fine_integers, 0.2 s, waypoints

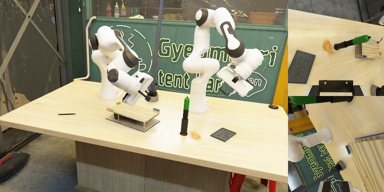R 530 92 243, -75 39 -54, 32 -50 -80, 16. L 392 530 277, 33 -56 -76, -19 -83 53, 49. Camera 1814 463 717, -90 -27 -34, -29 96 3
52991,9216,24346,-20774,-8664,7978,1564,39196,52975,27717,24978,-1086,5099,4894

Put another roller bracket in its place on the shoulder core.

53025,9210,24364,-20790,-8662,7959,1564,42168,48672,28875,24616,-2371,6120,4505
